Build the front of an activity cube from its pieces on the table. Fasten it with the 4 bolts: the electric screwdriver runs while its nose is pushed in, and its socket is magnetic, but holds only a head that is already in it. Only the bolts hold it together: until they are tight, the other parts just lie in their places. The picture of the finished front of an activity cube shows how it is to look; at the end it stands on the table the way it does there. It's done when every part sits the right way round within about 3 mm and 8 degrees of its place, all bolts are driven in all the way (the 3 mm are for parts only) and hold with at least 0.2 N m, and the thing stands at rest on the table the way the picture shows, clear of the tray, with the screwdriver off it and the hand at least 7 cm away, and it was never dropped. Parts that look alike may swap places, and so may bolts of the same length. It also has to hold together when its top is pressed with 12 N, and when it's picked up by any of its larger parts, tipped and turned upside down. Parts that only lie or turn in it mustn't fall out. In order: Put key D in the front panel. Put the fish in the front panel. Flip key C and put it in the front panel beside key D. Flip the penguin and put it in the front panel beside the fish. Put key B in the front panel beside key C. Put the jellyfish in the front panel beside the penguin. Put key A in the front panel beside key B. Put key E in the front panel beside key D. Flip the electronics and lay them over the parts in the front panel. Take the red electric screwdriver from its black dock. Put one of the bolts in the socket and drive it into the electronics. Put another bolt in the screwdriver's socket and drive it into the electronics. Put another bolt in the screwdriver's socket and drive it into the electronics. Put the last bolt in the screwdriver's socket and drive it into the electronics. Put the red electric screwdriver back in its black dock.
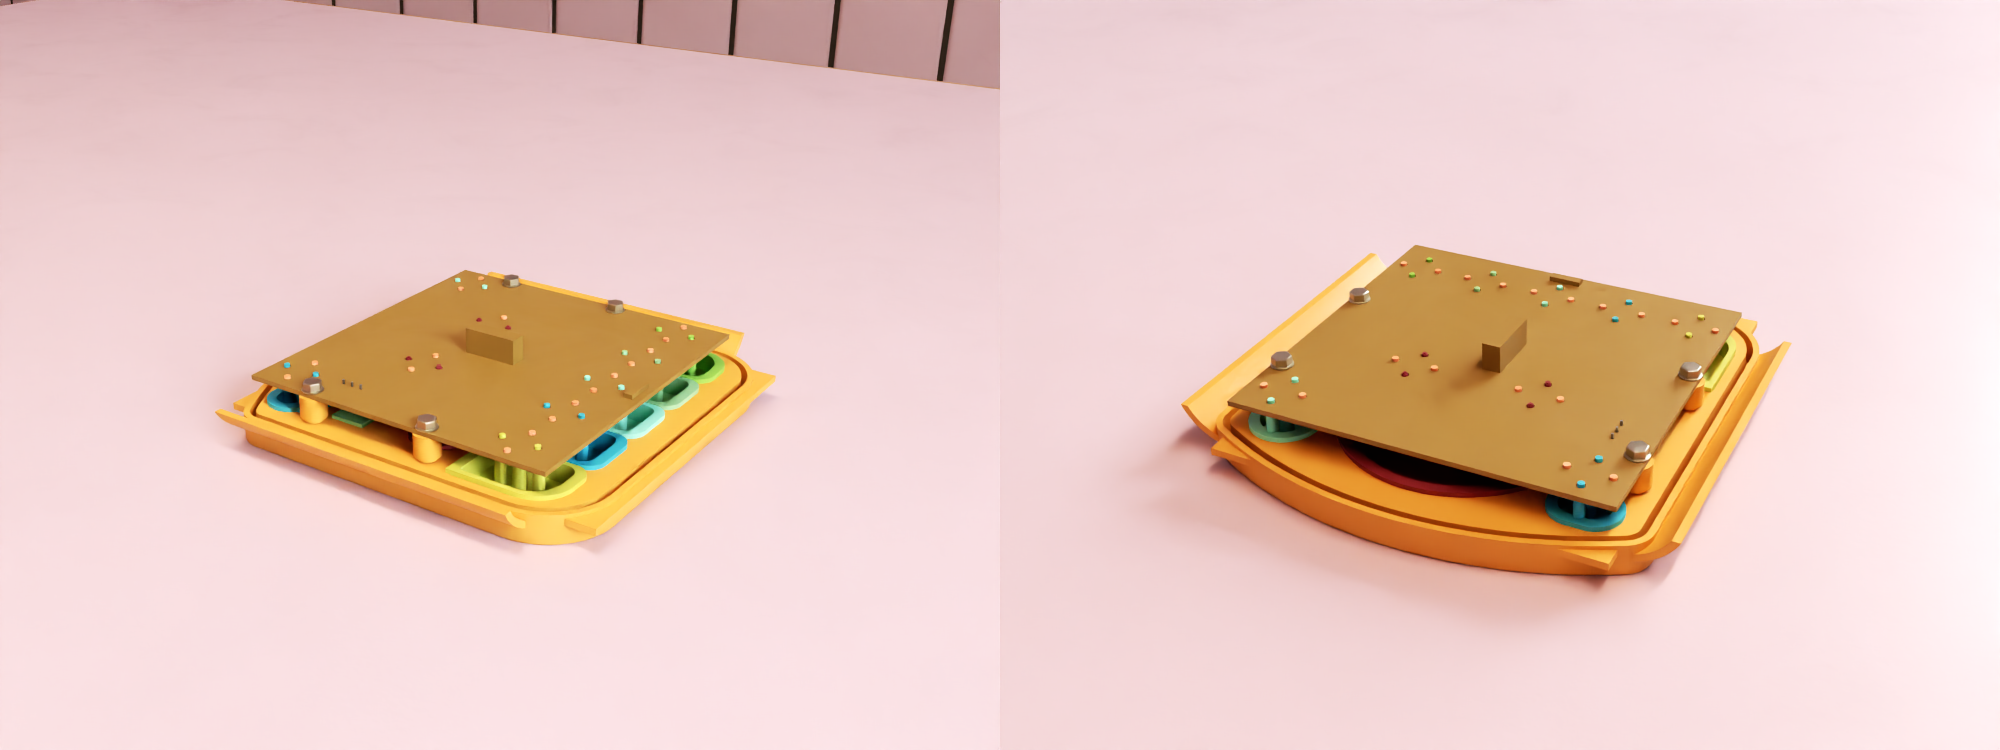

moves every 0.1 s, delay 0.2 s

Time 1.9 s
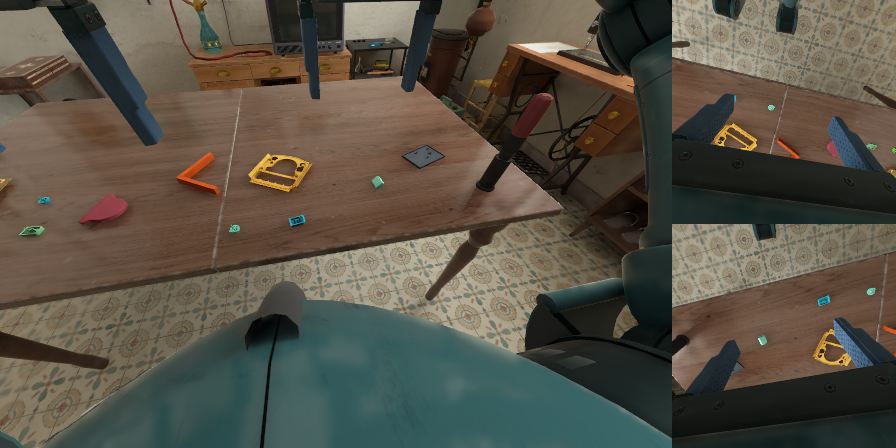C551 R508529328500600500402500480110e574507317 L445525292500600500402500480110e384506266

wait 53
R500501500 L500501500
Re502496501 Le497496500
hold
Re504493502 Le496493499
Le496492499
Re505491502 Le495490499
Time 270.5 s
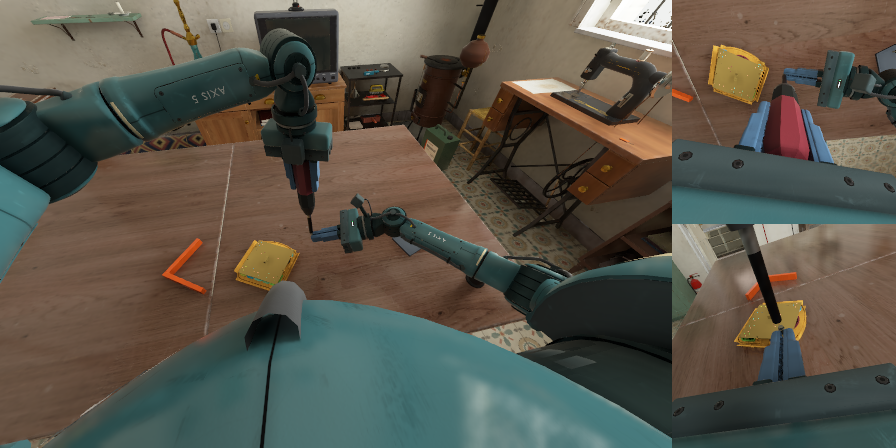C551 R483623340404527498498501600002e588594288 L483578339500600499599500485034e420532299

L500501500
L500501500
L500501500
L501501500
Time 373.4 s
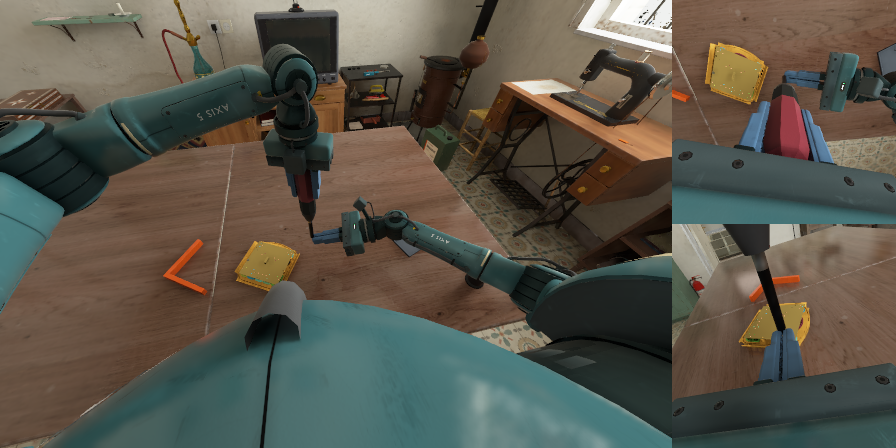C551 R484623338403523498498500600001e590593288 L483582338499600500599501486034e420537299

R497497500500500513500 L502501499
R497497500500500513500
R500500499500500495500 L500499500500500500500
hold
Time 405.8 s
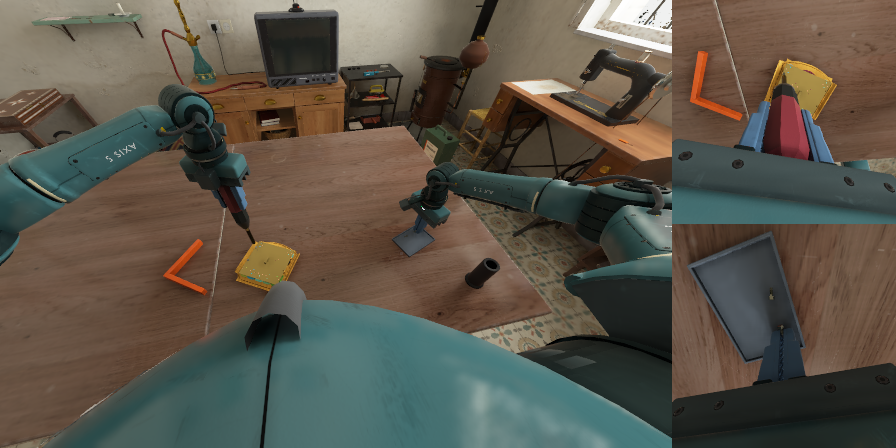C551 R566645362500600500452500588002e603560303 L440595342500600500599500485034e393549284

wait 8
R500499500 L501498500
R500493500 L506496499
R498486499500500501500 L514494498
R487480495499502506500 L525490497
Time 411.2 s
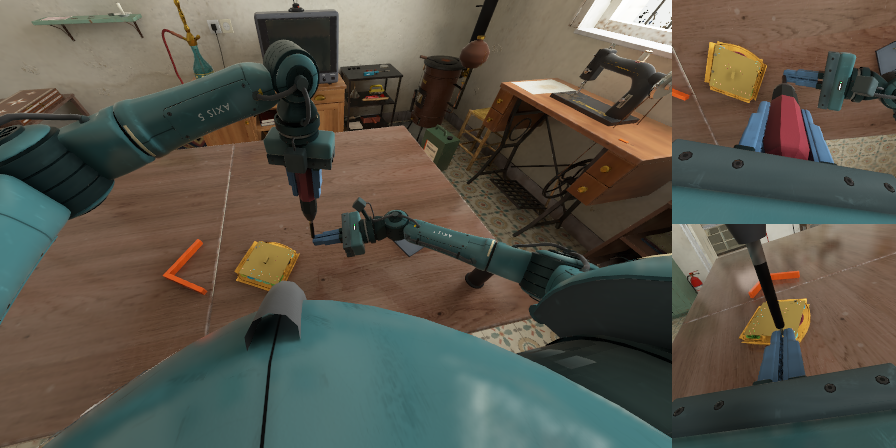C551 R484624337404528498498500600002e593587292 L484580337500600500599500486034e420539299

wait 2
L500502499
L500503499
L500504499499500500500
L500504500
hold
L500504499
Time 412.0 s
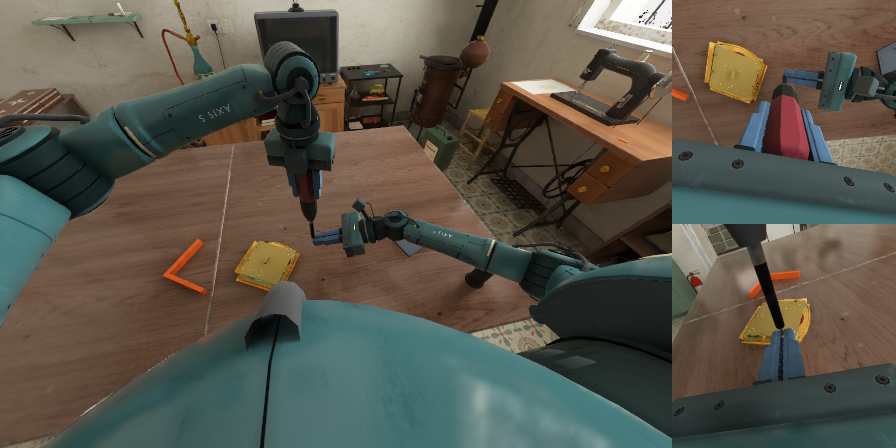C551 R484624337404528498498500600002e593587292 L484581337500600500599501486034e420539299

hold
hold
hold
hold
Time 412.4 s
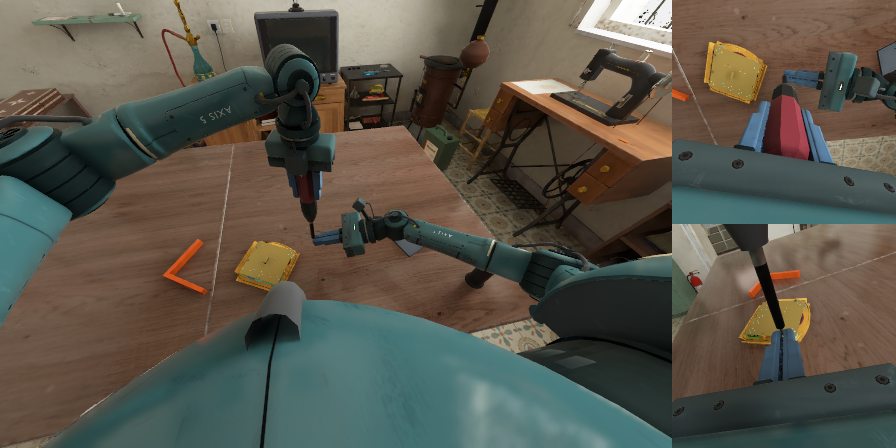C551 R484624337404528498498500600001e593587292 L484581337500600500599501485034e420539299

Le500497500
L500502499
R499498500500500504500
R499499500499500509500
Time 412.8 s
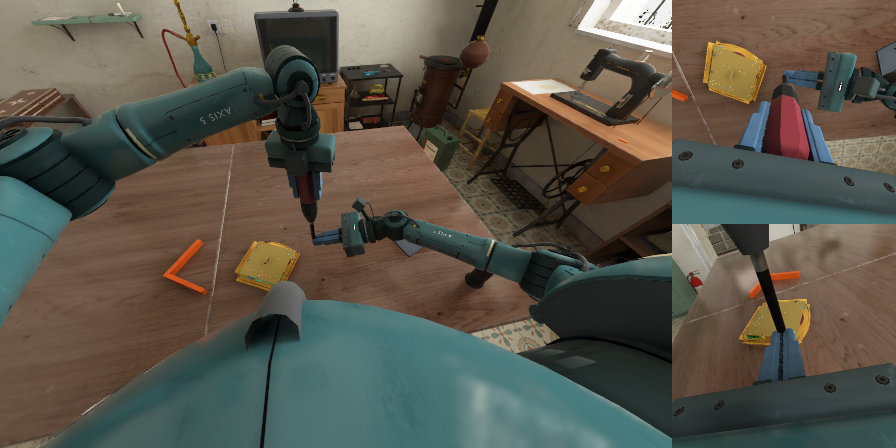C551 R484624337404528498498500600001e592588292 L484582337500600500599500486034e420539299

R499498500499500513500
R498497500500500514500
R497498500500501513500
R497498500500501512500
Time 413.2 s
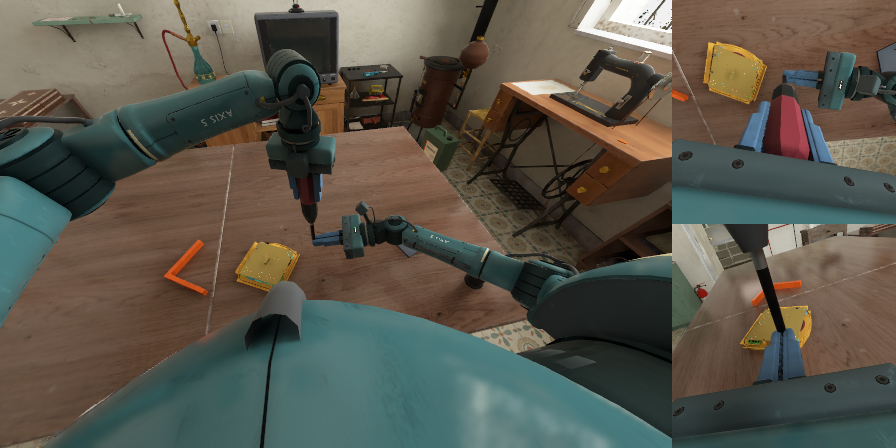C551 R484625337402517497497500600002e589593288 L484583337499600501599501486034e420539299

R498498499500500509500
hold
R499500500
R499502500499500501500
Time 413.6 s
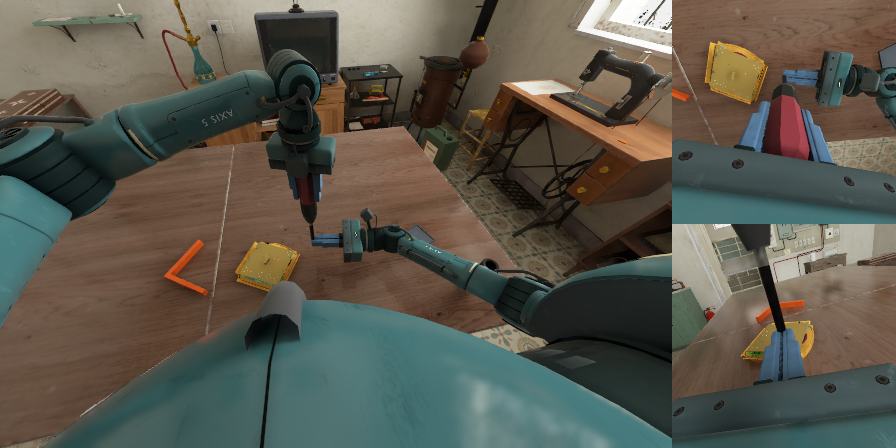C551 R483624337400501498498500600001e584598284 L484583337499600501599501486034e420539299

R499502500
hold
hold
hold
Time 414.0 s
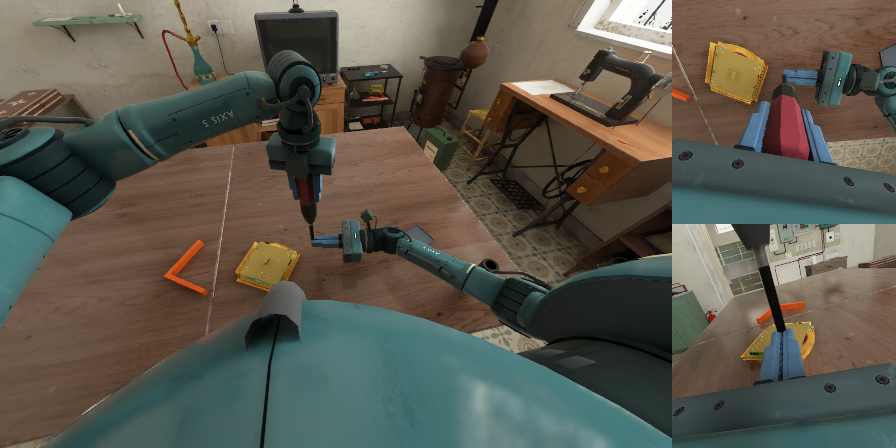C551 R483625337400500498498500600001e583599284 L484583337498600501599502486034e420539299

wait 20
R500500500
R500501500500500500514
R500501500500500500507
hold
hold
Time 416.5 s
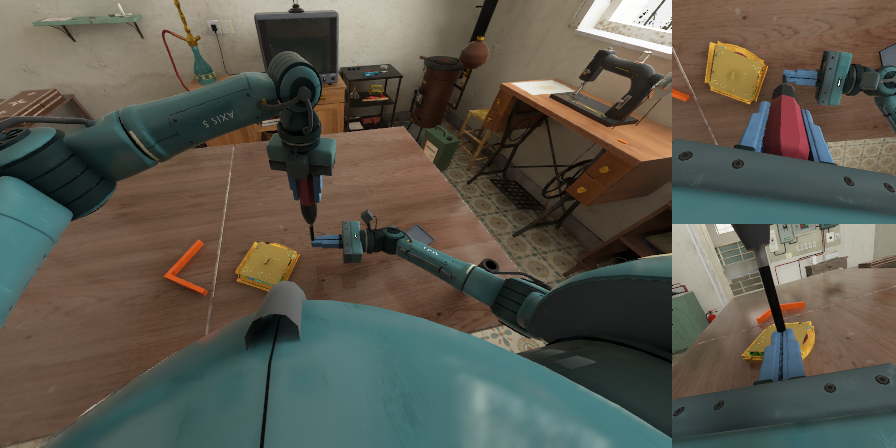C551 R483625337400500498498500600002e583599284 L484583337499600500599502485033e420539299

hold
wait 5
L499498500
L494496500
R499501500 L487495499
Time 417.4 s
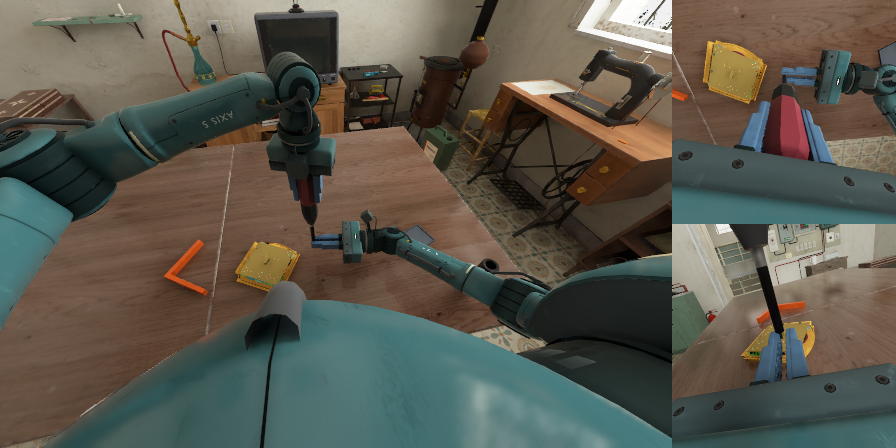C551 R483626337400500498498500600007e582599284 L484584337499600500599501485034e420540299

R495502500501498496500 L479501492
R489504499502495491500 L472509484
R482507499503491484500 L469516478
R476510499504488479500 L470519477499500500500
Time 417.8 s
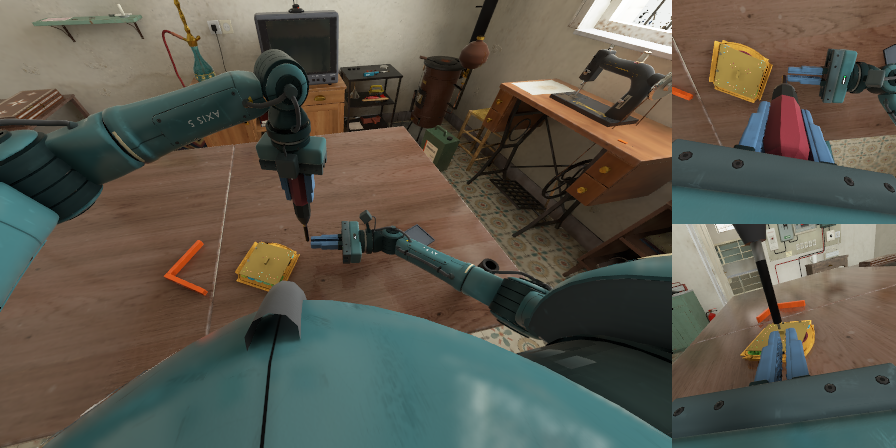C551 R482626337400502497497500600007e582599285 L479583335500600500599500485034e415540298

R474512499505487477500 L477517481
R475513498505487477493 L483514486499501500500
R482511499504490480500 L489512490
R487509500503492485500 L492512494
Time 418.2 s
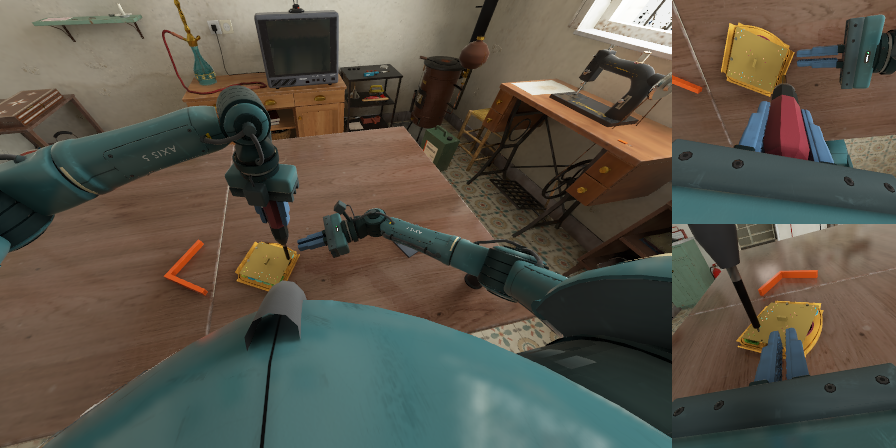C551 R472630337407530481480497598007e577590299 L467591326500600499599500485034e401545290

R491509500503494489500 L496511497
R492509500502495491500 L499510499
R494510500501497494500 L500506500
R497511500
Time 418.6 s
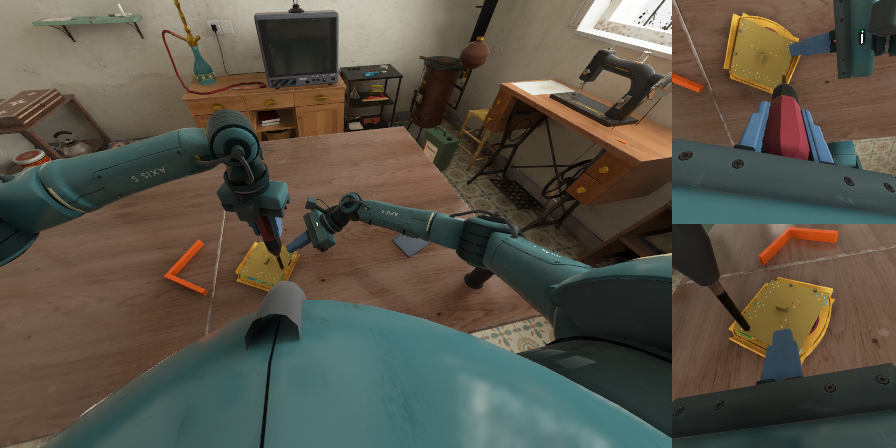C551 R465635336420553472466499594000e567583308 L463597323500600499599500485034e397548287

R499511500
R500510499
R500507499
hold
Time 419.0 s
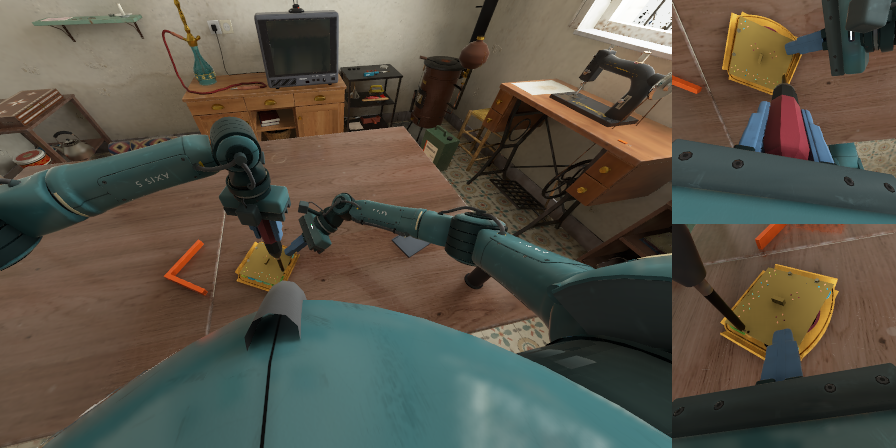C551 R464639337423557470464500593000e562583309 L463599323500600499599500485034e397549287

hold
R501507499500500498500
hold
hold
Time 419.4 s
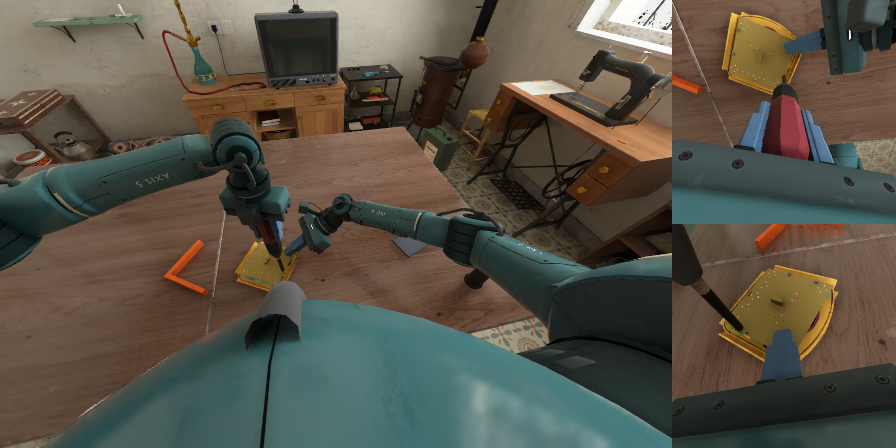C551 R463639337423556470464499593000e561583309 L463599323500600499599500485034e397549287

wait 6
L500499502
L500500503
hold
hold
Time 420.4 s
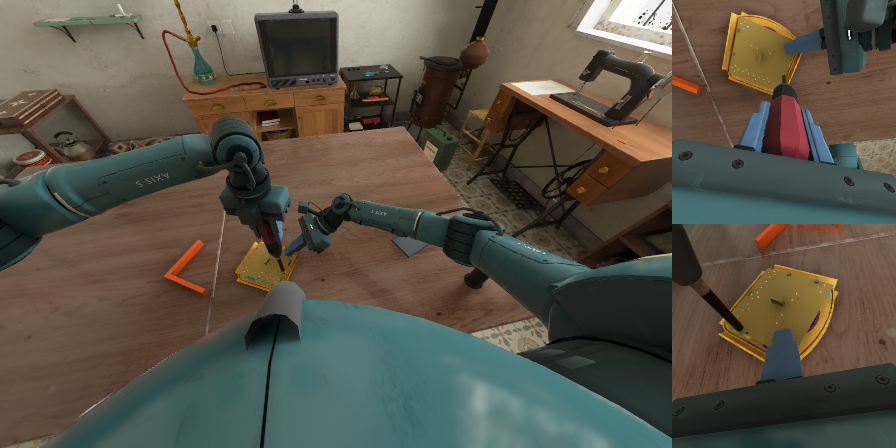C551 R463639337423556470464500593000e561583309 L463599324500600499599500485034e397549288

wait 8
L499499501
L499500501
L499500501
L499501501
L499501501
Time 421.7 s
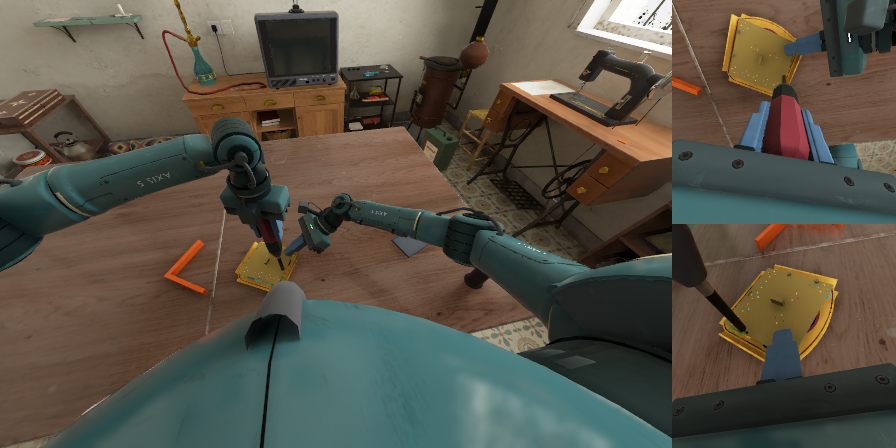C551 R463639337423556470464500593000e561583309 L463599324500600499599500485034e398549288

L499501501
hold
L499500501
L499501501
hold
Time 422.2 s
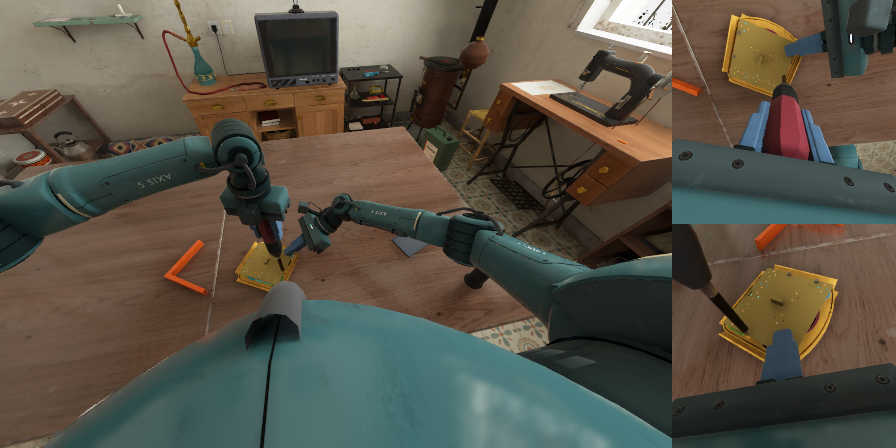C551 R463639337423556470464500593000e561583310 L462600324500600499599500485034e397549287

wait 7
Le500506499
hold
hold
L500500501
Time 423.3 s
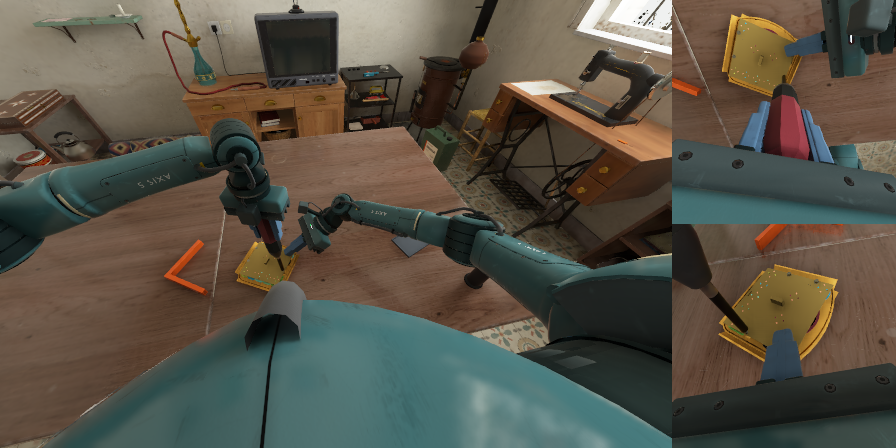C551 R463639337423556470464500593000e561583310 L462600324500600498599500485034e397550287

hold
hold
hold
hold
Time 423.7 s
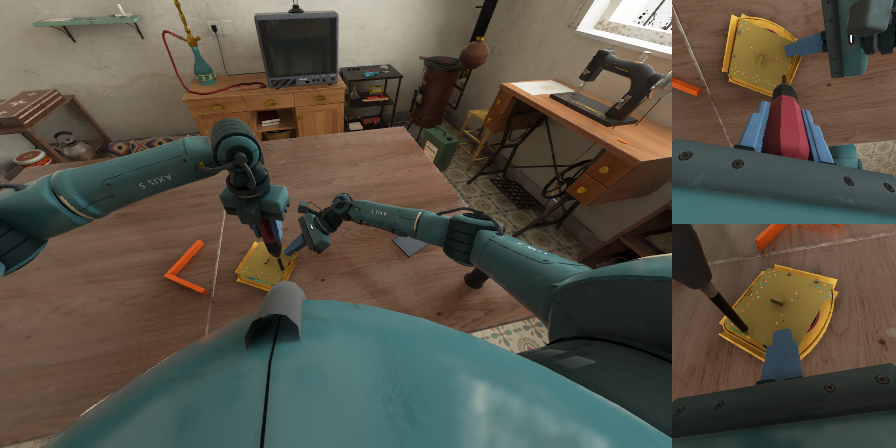C551 R463639337423556470464500593000e561583310 L462600324500600498599500485034e398551287

L501500500
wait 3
L500499501
L500500501
hold
L499500501
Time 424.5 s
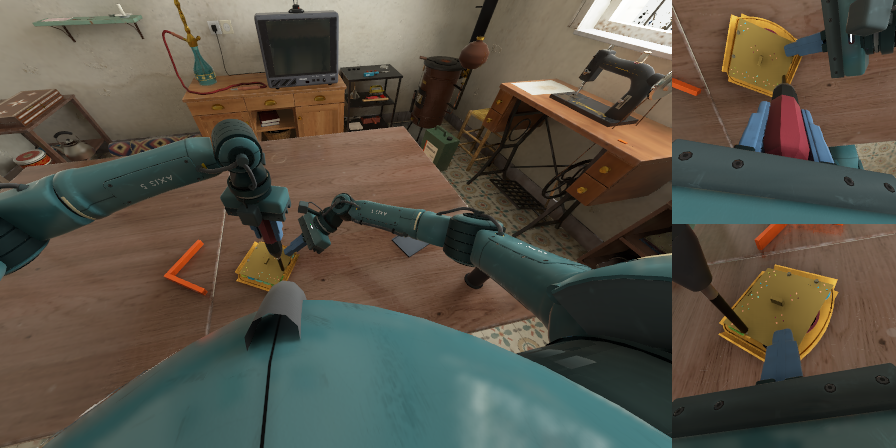C551 R463639337423556470464500593000e561583310 L463600324500600499599500485034e398551287

L499501501
hold
hold
hold
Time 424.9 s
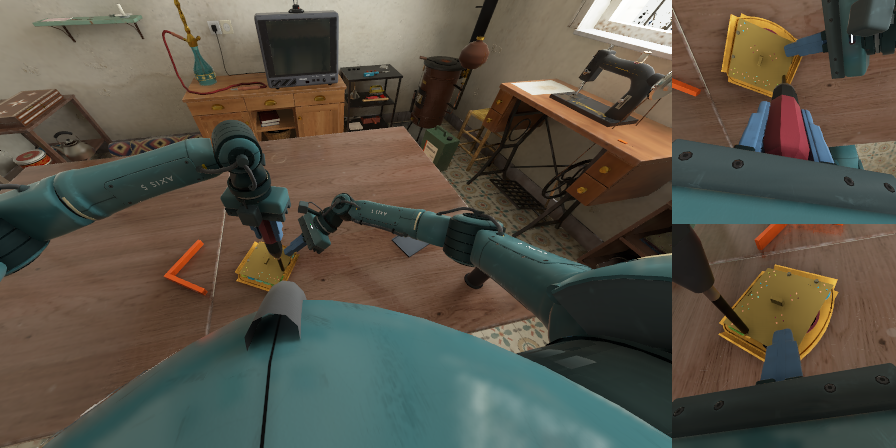C551 R463639337423556470464500593000e561583310 L462601324500600498599500485034e398551287

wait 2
Le500505499
L500500501
L500502501501500500500
L500503501
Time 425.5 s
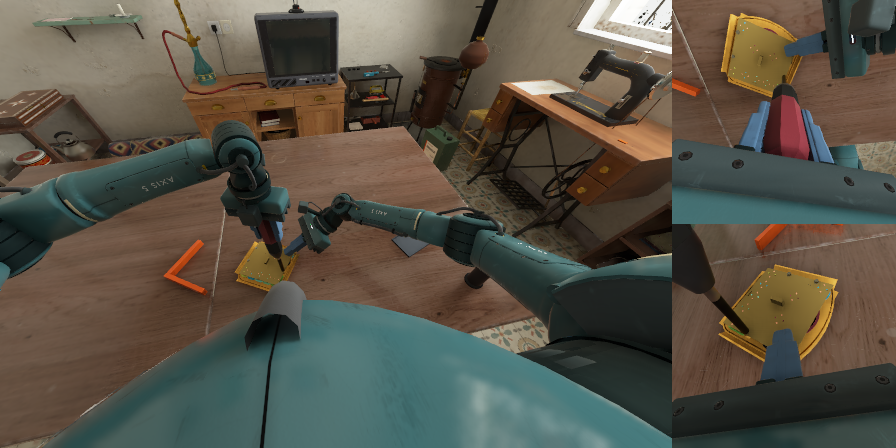C551 R463639337423556470464500593000e561583310 L462601324500600498599500485034e398552287

L500504501
hold
L500504501
hold
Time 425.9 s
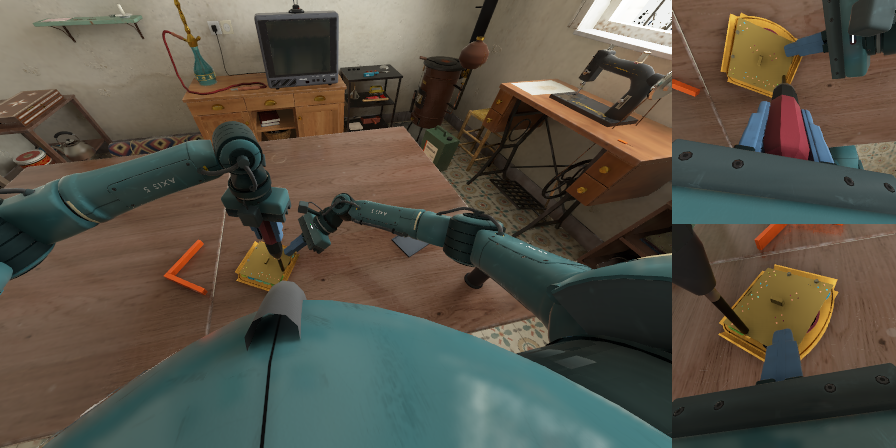C551 R463639337423557470464500593000e561583310 L463601324500600498599500485034e398553287

hold
L499504501
hold
hold
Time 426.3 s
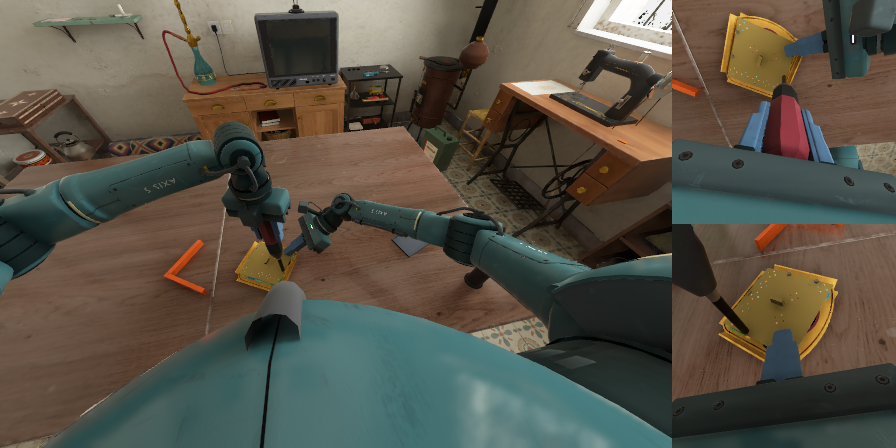C551 R463639337423557470464500593000e561583310 L463601324500600498599500485033e398553287

L500504501
hold
L500504501
hold
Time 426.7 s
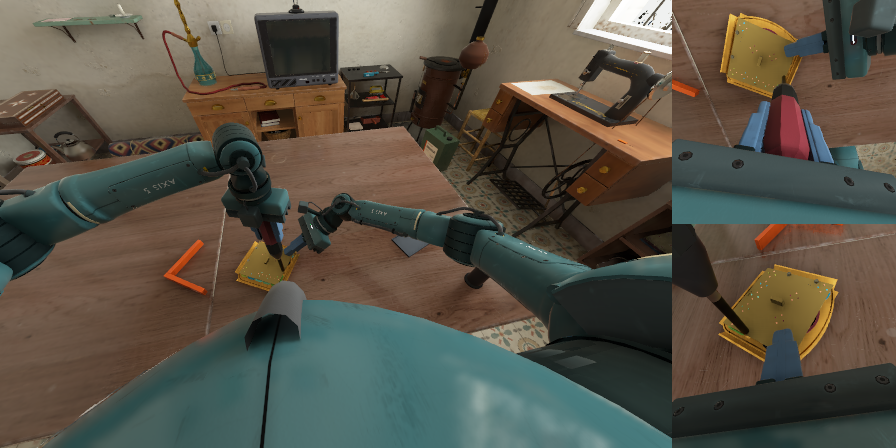C551 R463639337423557470464499593000e561583310 L462602325500600498599500485033e398553287

hold
L499504500
hold
L500504500
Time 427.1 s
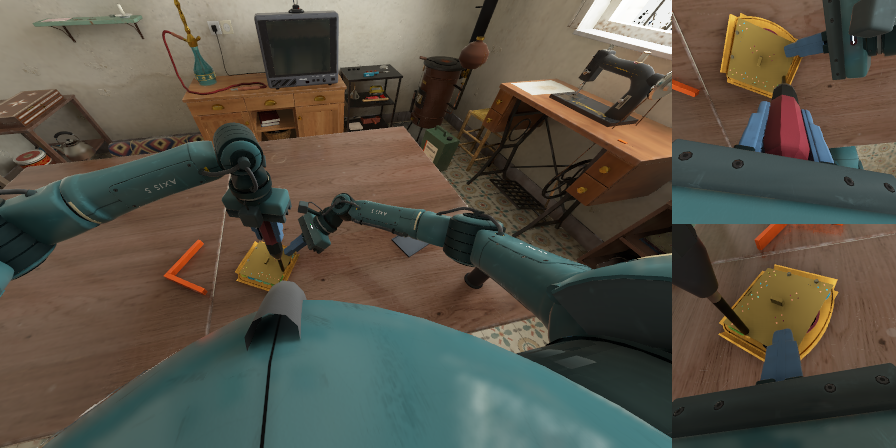C551 R463639337423557470464500593000e561583310 L462602325500600498599500485034e398553287

L500504501500500500500
hold
L500504500
L500505500
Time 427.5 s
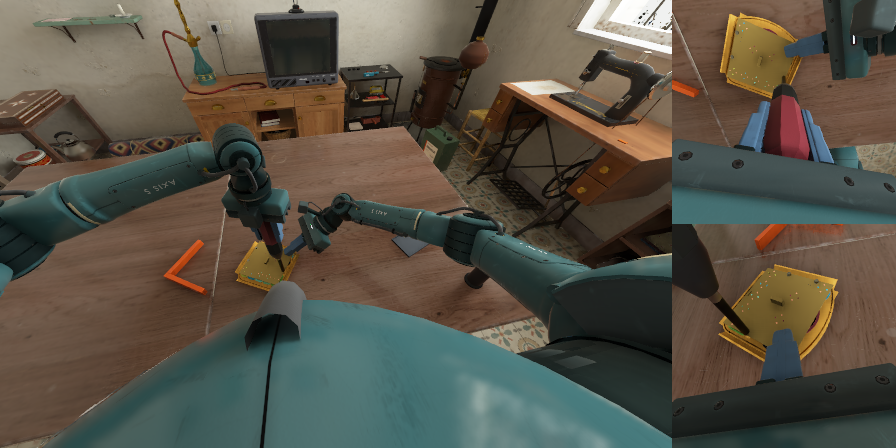C551 R463639337423557470464500593000e561583310 L462602325500600499599500485033e398553287

hold
hold
hold
hold
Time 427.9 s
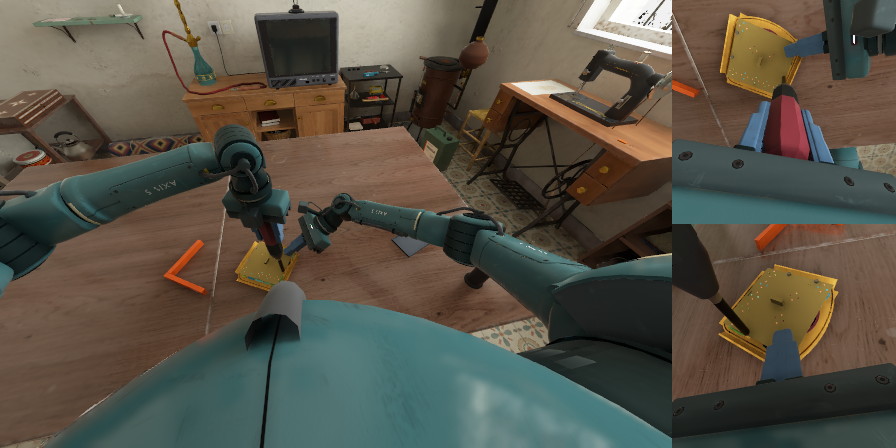C551 R463639337423557470464499593000e561583310 L463602325500600499599500485034e398553287

hold
hold
Le501509498
hold
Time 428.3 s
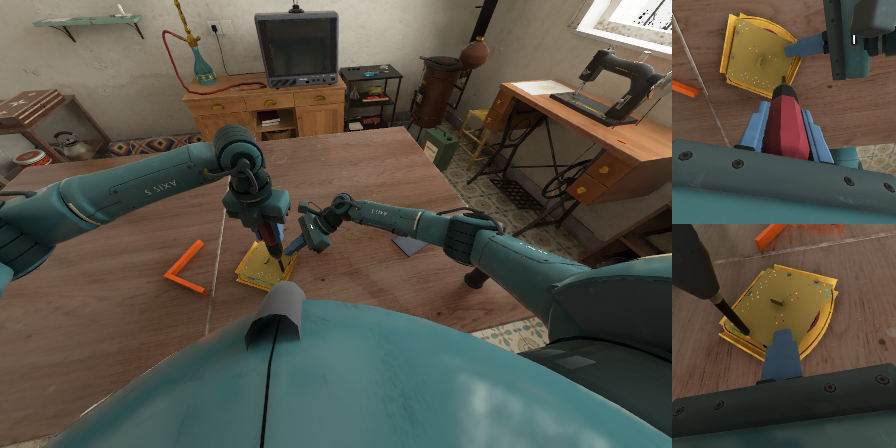C551 R463639337423557470464500593000e561583310 L462602324500600499599500485034e398553287

L499505500
L500506500
hold
L500505501
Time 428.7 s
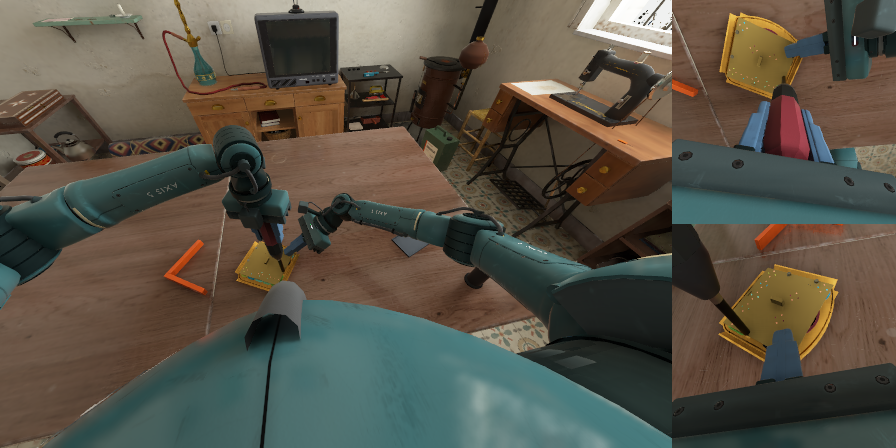C551 R463639337423557470464499593000e561583310 L462603324500600499599500486034e398555287

L500506501
hold
hold
hold
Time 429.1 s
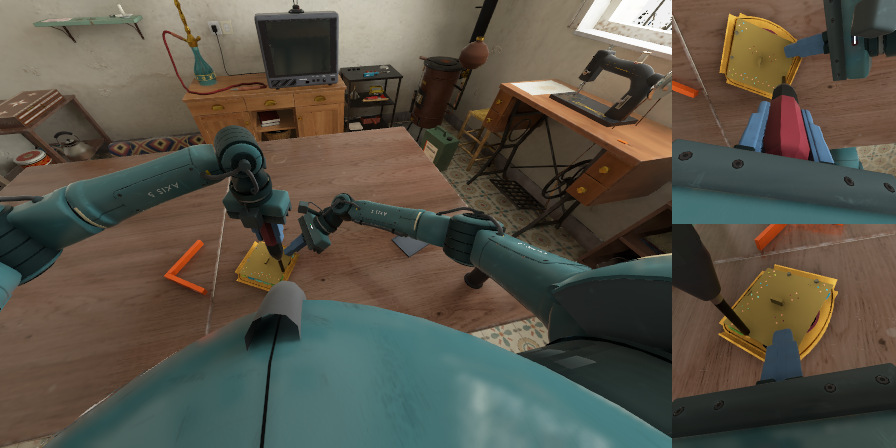C551 R463639337423557470464499593000e561583310 L463603325500600499599500485034e398555287

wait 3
R501507499500500499514 L499507500
R501507499500500499508 L499506500
L499504500
R501507498 L500501500
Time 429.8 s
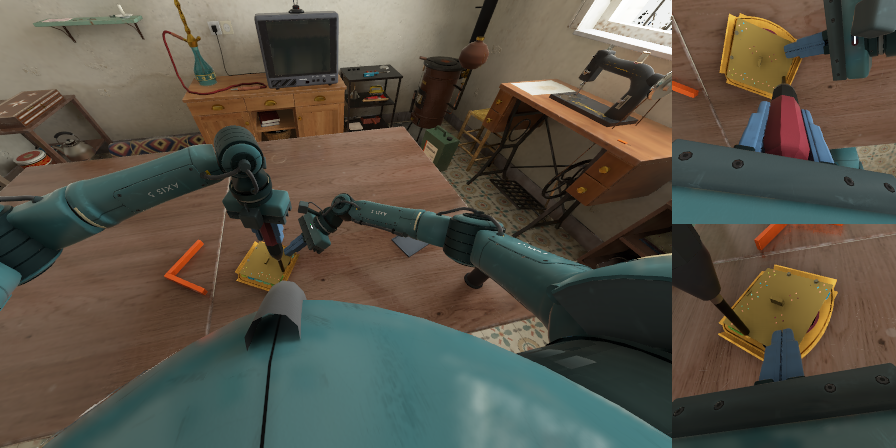C551 R463639337423556471464499593005e561583310 L462603325500600499599500485034e398555287

L499497500
L499495501
L499493501
R501506498 L500488501
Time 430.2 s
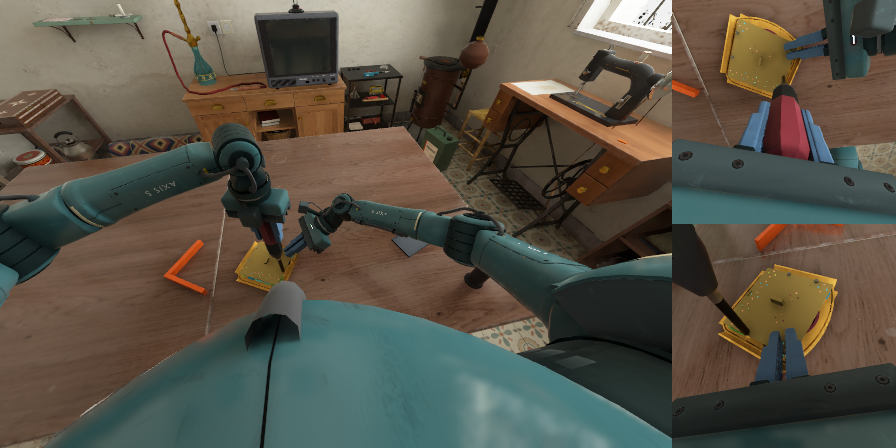C551 R463639337423556471464499593006e561583309 L462602324500600499599499485034e398555287

R501504498 L500486500
R501500499 L501489500
R501496499 L500492500
R500494500 L500494500
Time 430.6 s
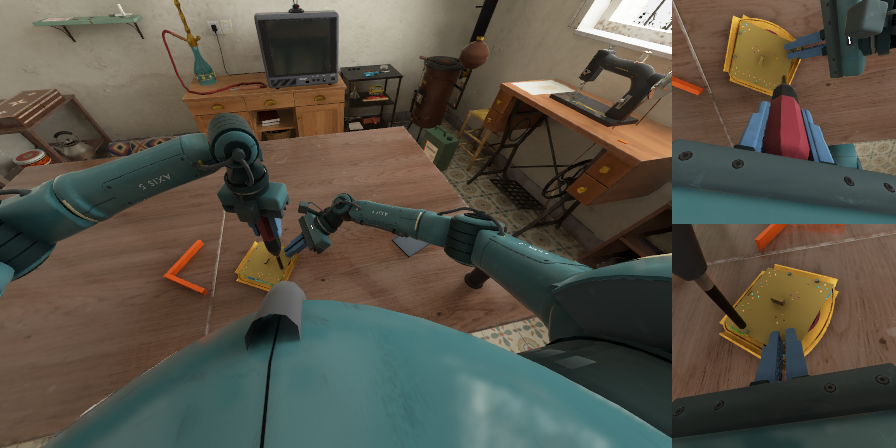C551 R464639337423557470464500593006e562583309 L462598324500600499599500485034e398553287

R500494500 L500496500
R500496500
hold
hold
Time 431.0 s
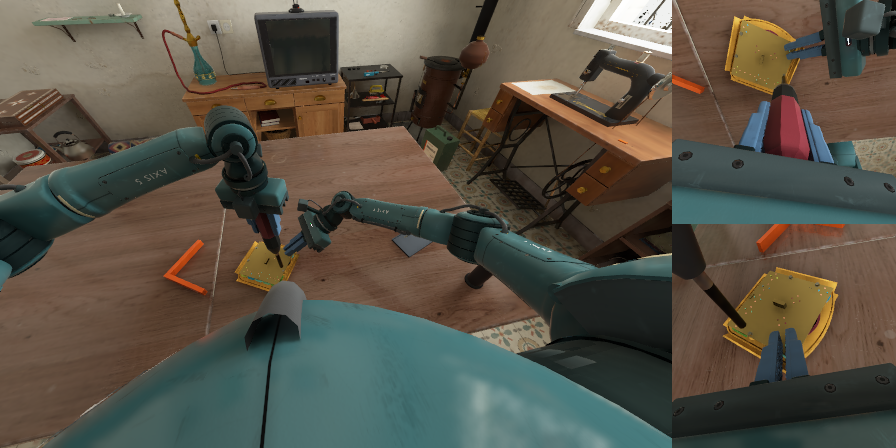C551 R464637336423557470464500593006e563582310 L462596324500600499599500485034e398552287

hold
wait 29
R505496502e506495504
R511492504499501499500
R521489507495506495500
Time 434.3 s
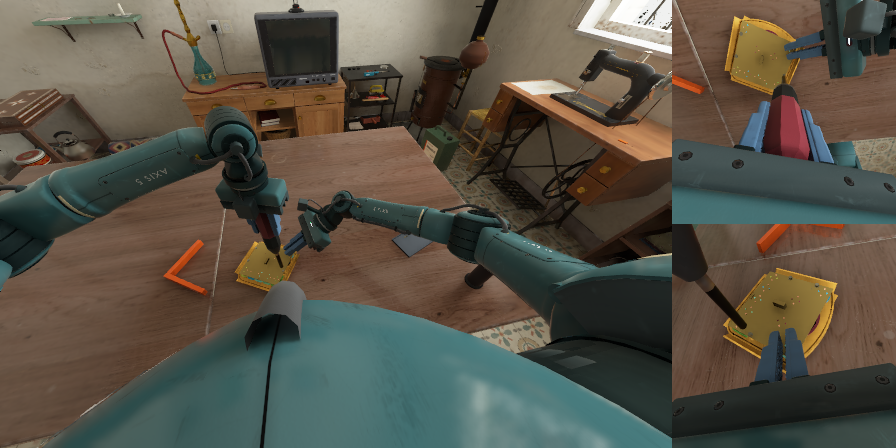C551 R464637336423557470464500593006e563582310 L462596324500600499599500485034e398552287

R529487508490511491500
R532489509485516487500
R531492509482520484500
R530495507480523482500
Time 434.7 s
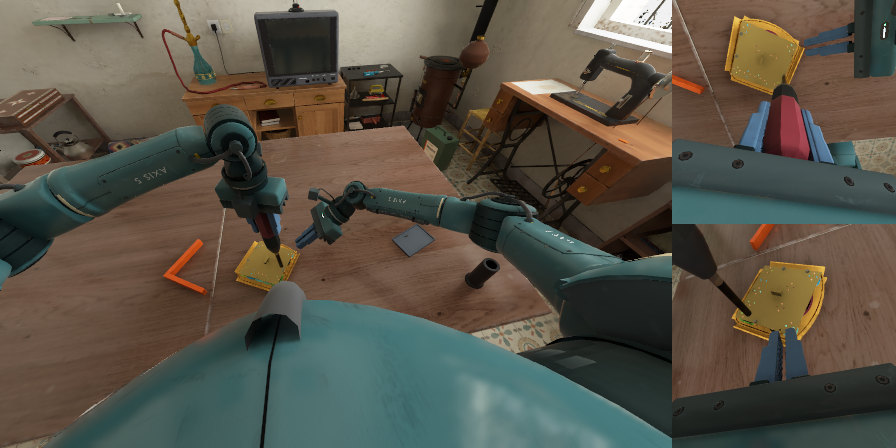C551 R474631340426562473476513596006e572576312 L462595324500600499599500485034e398552287

R530496506480524482500
R530498506481524483500
R530499507482525483500
R529500506483526484500
